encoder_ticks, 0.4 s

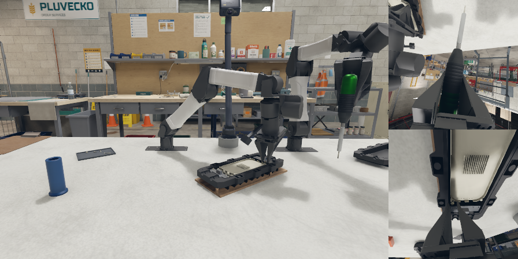R joints 54 49 49 81 75 -85, 334 82 54, -21 17 -96, -65 -76 1, 17. L joints -12 -9 95 54 48 -39, 405 275 254, 60 -56 -57, 68 73 0, 35. Camera 1019 -143 312, -97 -3 -22, -3 100 0
2663,2606,2603,2975,2898,1082,17,1917,1943,3130,2660,2593,1609,35

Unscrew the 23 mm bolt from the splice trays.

2663,2567,2671,2855,2937,1447,17,1917,1943,3130,2660,2593,1609,25
